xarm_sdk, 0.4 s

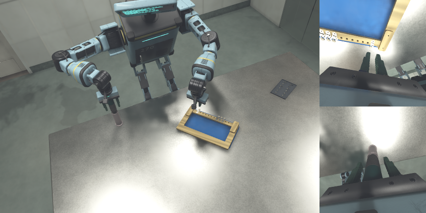R 457 -381 160, 1 -1 -100, -1 -100 1, 62. L 593 85 91, -23 13 -96, -76 -64 10, 16. Base. Camera 1473 -325 1197, -65 14 -75, 34 93 -12
right.set_servo_cartesian([456.9, -381.0, 160.0, 179.5, -0.3, -0.6])
right.set_gripper_position(478)
left.set_servo_cartesian([592.7, 84.9, 91.1, 174.3, 14.4, -51.4])
left.set_gripper_position(124)
base.move(0.0, 0.0, 0.0)

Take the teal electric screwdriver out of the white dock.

right.set_servo_cartesian([456.8, -380.8, 158.0, 179.5, -0.3, -0.6])
right.set_gripper_position(154)
left.set_servo_cartesian([592.9, 84.8, 90.9, 174.2, 14.4, -51.4])
base.move(0.1, -0.1, 0.0)
